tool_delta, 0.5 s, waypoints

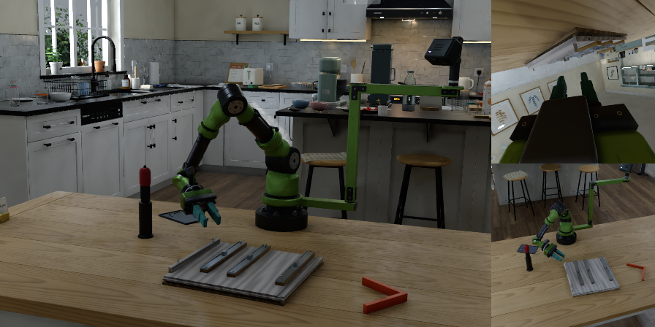R -90 481 1744, 42 34 -84, 90 -8 42, 30. Camera 1327, 0 18 98, 100 -2 0

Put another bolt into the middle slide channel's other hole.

R547461373558501526500
